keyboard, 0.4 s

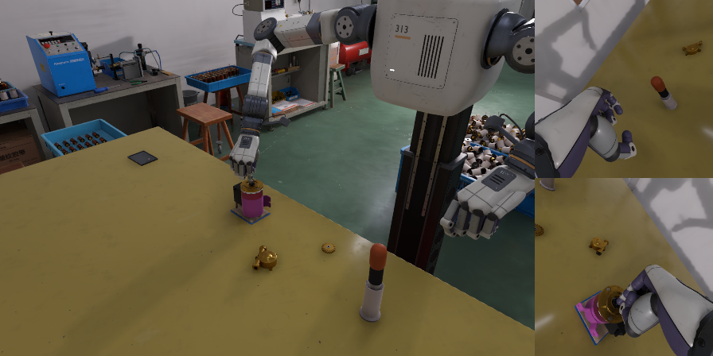R -66 584 991, 0 100 1, -31 1 -95, 0, tips 21 44 80, 17 48 125, 7 44 74, -10 41 66, -22 39 59. L 348 432 525, 0 100 0, 95 0 30, 19, tips 17 -23 106, 17 -71 108, 6 -44 74, -9 -40 66, -21 -39 60. Base. Camera 712, -1 50 86, 100 2 0

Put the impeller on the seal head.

R> r31 w1
